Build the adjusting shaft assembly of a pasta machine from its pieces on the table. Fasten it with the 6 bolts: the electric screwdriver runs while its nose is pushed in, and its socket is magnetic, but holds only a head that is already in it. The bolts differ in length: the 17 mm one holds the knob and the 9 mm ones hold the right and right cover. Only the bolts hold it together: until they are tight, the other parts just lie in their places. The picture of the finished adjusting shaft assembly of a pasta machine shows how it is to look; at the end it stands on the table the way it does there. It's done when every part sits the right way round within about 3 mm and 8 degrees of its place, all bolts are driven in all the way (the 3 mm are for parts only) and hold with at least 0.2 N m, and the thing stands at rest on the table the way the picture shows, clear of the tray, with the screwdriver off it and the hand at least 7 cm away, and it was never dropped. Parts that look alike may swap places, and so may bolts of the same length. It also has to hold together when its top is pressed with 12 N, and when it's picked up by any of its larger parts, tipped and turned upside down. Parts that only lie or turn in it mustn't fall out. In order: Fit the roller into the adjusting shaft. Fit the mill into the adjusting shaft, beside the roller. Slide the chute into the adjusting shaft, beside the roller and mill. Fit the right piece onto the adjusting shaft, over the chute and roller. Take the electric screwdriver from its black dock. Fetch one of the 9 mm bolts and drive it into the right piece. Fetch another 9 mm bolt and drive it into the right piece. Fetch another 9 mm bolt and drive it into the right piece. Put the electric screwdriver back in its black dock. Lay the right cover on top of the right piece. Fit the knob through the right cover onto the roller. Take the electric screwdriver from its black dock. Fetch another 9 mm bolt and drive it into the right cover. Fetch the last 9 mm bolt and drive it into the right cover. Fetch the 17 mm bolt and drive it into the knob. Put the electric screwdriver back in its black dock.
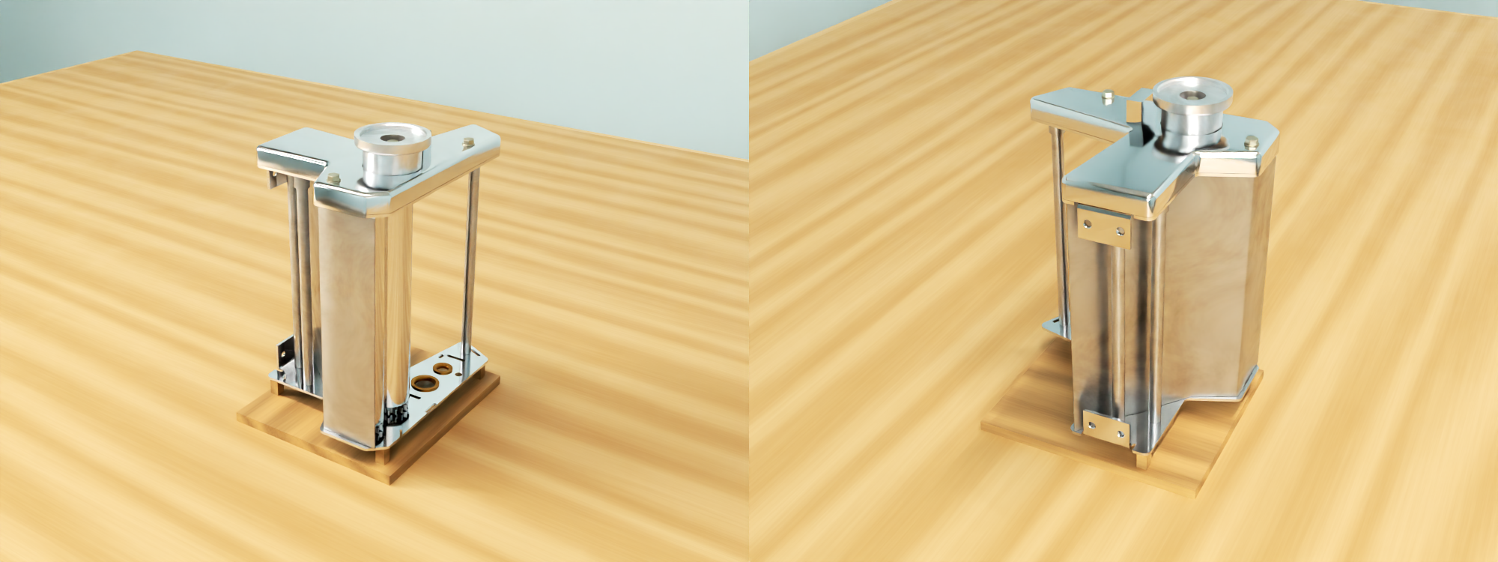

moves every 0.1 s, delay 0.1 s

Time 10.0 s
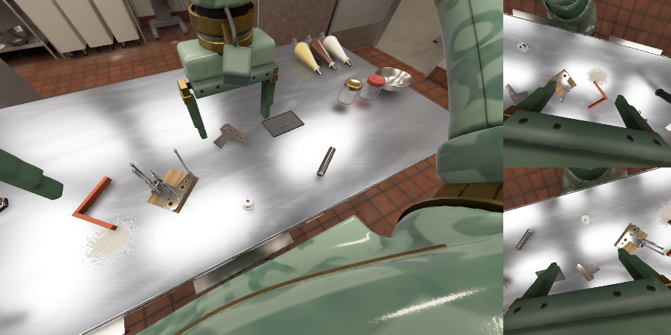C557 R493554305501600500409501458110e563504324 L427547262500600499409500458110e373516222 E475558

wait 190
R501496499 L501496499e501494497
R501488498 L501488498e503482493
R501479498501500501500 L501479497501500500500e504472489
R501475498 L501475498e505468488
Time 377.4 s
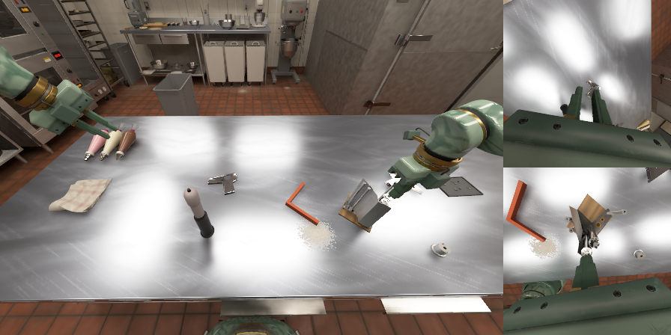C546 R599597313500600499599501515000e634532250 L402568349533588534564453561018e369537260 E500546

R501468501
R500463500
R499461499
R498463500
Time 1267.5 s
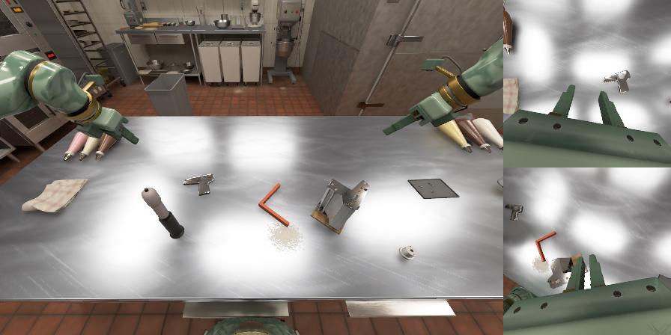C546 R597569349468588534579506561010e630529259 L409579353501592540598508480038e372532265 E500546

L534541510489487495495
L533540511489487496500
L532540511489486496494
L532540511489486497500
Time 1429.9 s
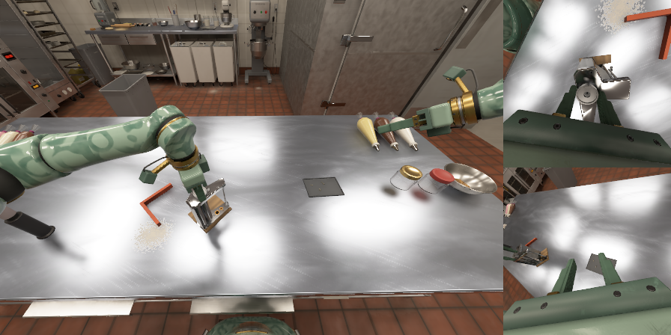C546 R594568350444566549579525556042e634540252 L462602319503600500451501587038e395550290 E500546

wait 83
L500501500500499500514
L500501500500499500508
hold
L500492499
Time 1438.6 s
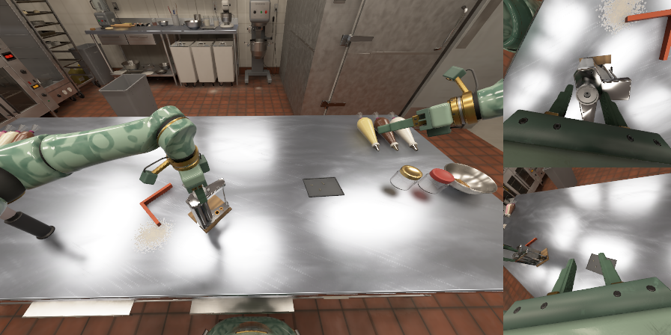C546 R594568350444566549579525556042e634540251 L462602319503600500451501587045e395550289 E500546

L500482499
L500473499
L500467499
L500460500
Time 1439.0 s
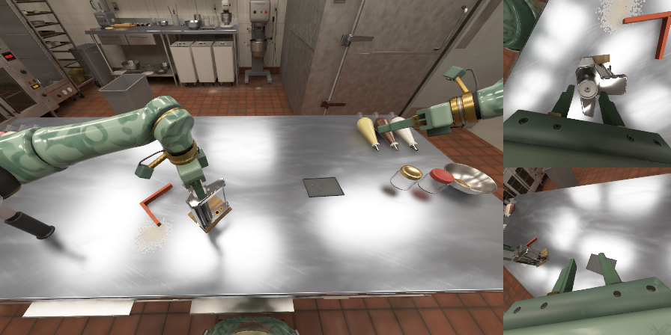C546 R594568350444566549579525557042e634540251 L462597319503600500450501587046e395546290 E500546

L499454500
L499457499
L499466498
L500481499
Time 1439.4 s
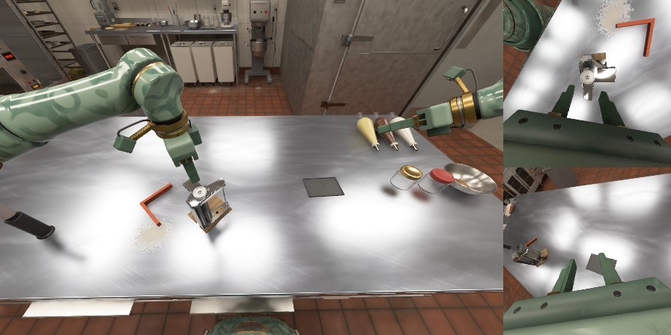C546 R594568350444566549579525557042e634540251 L462578319503600501450501587046e395536291 E500546

L500493499
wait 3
L500500500
hold
hold
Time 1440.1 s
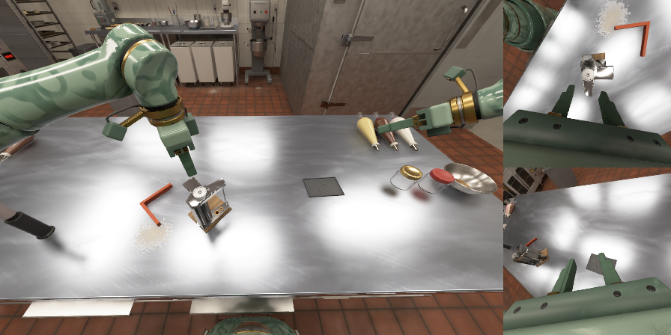C546 R594568350444566549579525557042e634540251 L462573319503600500450501587046e396533291 E500546

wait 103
E506498
E526493
E557485
E591476
E620468
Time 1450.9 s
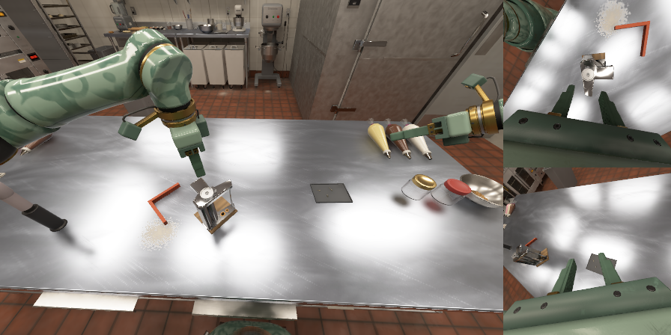C544 R605569341448566554583525549042e635540239 L470574321503600500458501591046e402534300 E505545

E639463
E646462
E638464
E617469
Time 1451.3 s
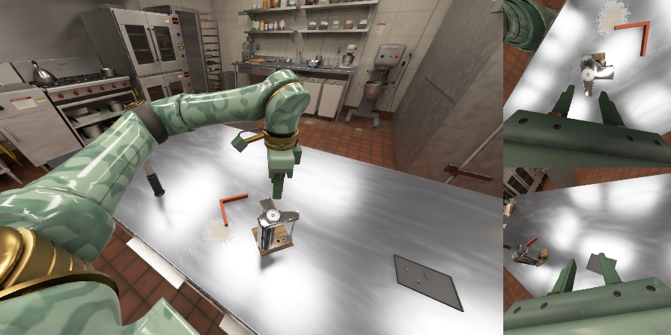C536 R649572269483566573597525499042e622544166 L523577321503600498511501599046e453537338 E536537

E585477
E550487
hold
hold
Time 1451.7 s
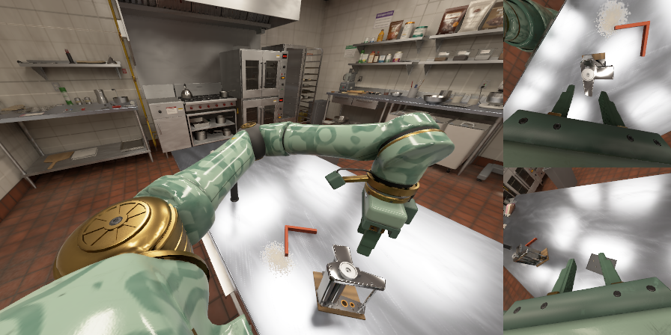C530 R654575204515566573588525460042e587547120 L560580303502600497551501586046e503540347 E560530

hold
hold
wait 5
L498499502
L493499511
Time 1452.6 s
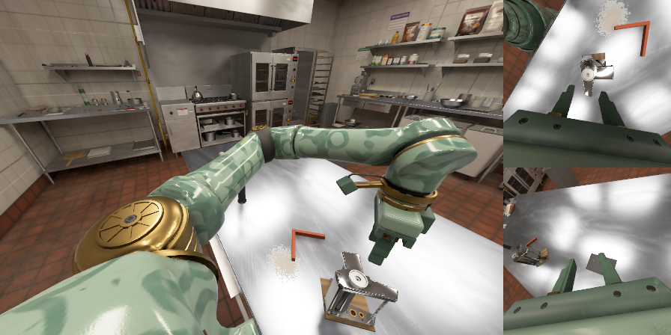C529 R653575199517566573587525457042e584547118 L563580301502600497553501585046e507540346 E562530

L486500521500500500504
L480501533
L476501540501500500500
L474499542
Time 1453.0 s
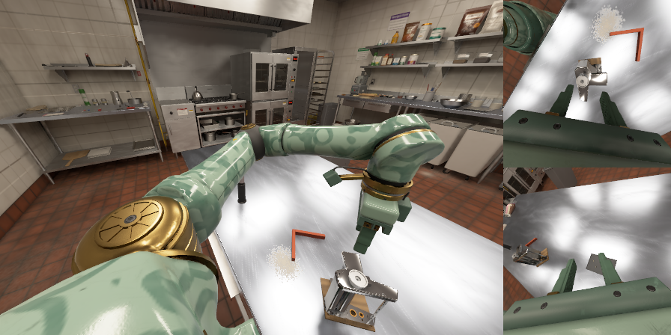C529 R653575199517566573587525457042e584547118 L559580307502600497553501585050e498541350 E562530

L472499541
L471499542501500501500
L471499543501500501503
L472499543
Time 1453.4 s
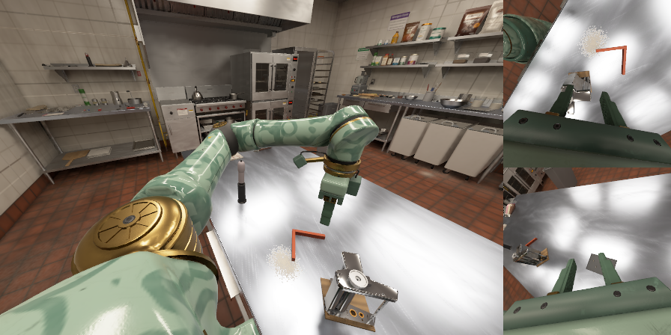C529 R653575199517566573587525457042e584547118 L548580325502600498553501585050e480540355 E562530

L472499544501500501497
L473500544
L474500543
L474500542
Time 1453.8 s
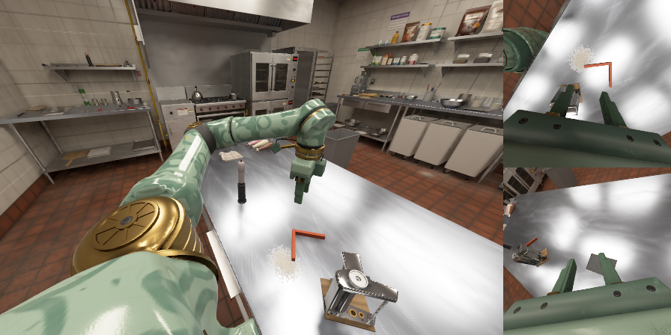C529 R653575199517566573587525457042e584547118 L535580345502600498554501584049e464541355 E562530

L473500542
L472500542
L472499542501500501505
L472499543
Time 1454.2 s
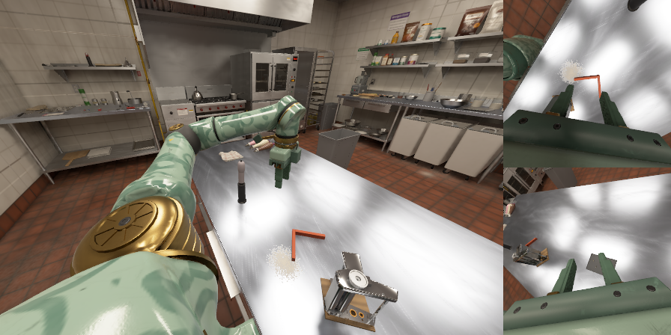C529 R653575199517566573587525457042e584547118 L524580363502600498554501584049e453542354 E562530

L472500544502500501497
L473500545
L474500545
L474500544
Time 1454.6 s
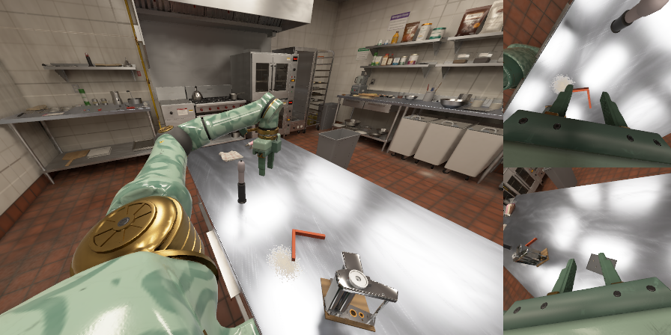C529 R653575199517566573587525457042e584547118 L512580382501600499554500584051e448542352 E562530

L474501543
L473501543
L472500545502500500505e509494502
L472500545
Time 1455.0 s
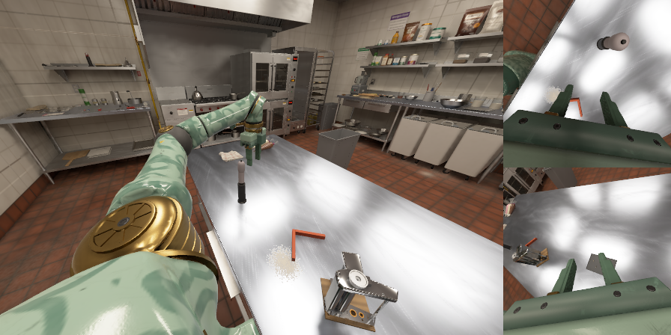C529 R653575199517566573587525457042e584547118 L501581400501600499554500584051e449542353 E562530

L474500542501500501497
L478500535501500501500
L485498526
L492498514
